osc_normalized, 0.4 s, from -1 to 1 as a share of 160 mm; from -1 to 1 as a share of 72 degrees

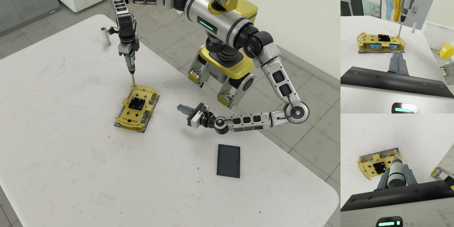R 398 -181 971, 1 0 -100, -84 -55 -1, 35. L 343 102 852, 23 -96 -16, -97 -23 -2, 2. Base. Camera 858 651 1822, -38 -46 -80, -76 65 -1

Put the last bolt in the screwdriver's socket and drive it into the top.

[-0.003, 0.002, -0.003, 0.000, 0.000, 0.000, 0.55, 0.016, -0.062, 0.012, -0.048, -0.001, 0.011, 0.92, 0.000, 0.000, 0.000]
